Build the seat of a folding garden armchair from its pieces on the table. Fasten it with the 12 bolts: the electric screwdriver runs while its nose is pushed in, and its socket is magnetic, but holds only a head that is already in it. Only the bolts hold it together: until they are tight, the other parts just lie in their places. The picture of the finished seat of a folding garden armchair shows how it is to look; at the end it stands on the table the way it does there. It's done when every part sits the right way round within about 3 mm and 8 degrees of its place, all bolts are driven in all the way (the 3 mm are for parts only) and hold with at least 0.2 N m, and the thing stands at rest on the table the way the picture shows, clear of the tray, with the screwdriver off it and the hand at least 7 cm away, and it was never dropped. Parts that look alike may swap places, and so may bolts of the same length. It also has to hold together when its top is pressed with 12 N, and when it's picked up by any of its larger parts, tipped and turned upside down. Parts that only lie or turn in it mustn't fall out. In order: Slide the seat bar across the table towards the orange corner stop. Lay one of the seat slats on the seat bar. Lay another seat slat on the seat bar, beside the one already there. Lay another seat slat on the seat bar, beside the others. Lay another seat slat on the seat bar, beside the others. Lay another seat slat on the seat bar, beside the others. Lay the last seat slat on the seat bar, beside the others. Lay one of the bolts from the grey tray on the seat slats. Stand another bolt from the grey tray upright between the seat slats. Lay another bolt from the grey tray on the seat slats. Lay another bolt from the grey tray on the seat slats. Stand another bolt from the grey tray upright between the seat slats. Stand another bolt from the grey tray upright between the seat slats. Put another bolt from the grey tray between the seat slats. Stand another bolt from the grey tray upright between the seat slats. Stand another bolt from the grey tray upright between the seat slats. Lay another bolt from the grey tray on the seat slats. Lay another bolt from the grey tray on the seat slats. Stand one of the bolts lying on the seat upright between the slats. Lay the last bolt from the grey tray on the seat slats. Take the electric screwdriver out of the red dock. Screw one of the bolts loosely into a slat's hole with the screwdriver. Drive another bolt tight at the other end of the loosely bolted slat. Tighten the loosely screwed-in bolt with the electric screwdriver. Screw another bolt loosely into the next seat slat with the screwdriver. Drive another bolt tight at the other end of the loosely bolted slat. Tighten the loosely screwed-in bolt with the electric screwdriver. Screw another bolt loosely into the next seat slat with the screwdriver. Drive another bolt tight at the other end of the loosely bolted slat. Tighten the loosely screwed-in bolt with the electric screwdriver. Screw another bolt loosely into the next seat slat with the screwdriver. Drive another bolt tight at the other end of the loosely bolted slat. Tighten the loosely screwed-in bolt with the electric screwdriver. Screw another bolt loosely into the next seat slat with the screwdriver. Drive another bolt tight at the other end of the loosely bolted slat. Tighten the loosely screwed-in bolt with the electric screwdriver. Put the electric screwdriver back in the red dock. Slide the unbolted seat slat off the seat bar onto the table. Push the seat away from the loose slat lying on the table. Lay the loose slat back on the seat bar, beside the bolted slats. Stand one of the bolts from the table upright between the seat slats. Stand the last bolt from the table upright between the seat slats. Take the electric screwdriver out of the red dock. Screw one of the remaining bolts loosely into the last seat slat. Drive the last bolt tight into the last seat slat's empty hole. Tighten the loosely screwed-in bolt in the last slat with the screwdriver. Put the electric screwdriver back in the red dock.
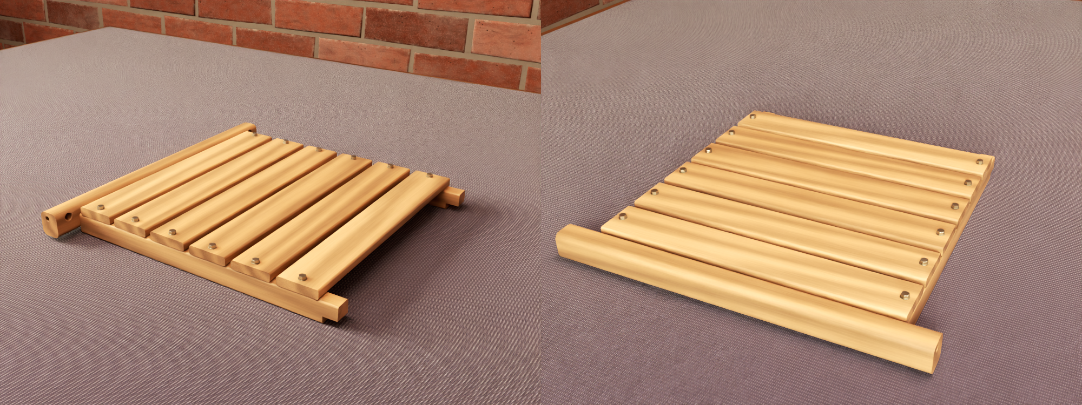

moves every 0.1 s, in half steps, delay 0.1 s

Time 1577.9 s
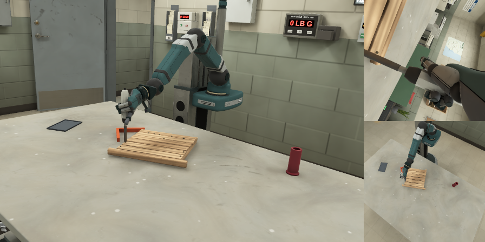C517 R442586547410535474524489404000t565596579i521532568m504533560e523516647

hold
hold
hold
hold
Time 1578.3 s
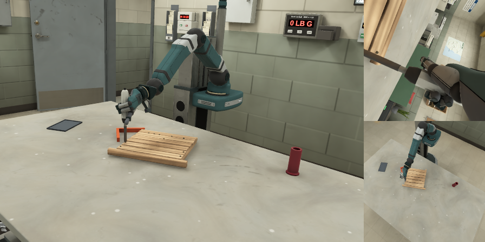C517 R442586547410535474524489404000t565596579i521532568m504533560e523516647

hold
hold
hold
hold
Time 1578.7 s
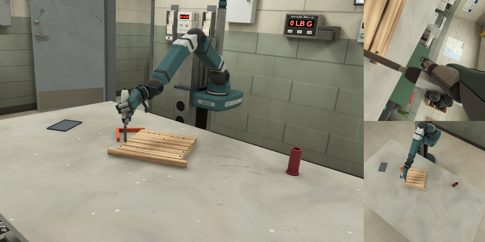C517 R442586547410535474524489404000t565596579i521532568m504533560e523516647

hold
hold
hold
hold
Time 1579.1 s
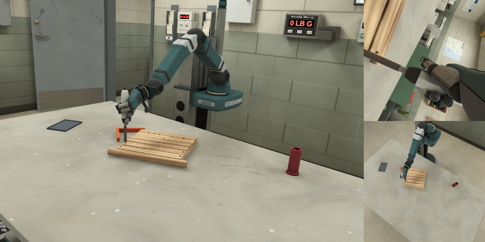C517 R442586547410535474524489404000t565596579i521532568m504533560e523516647

hold
hold
hold
hold
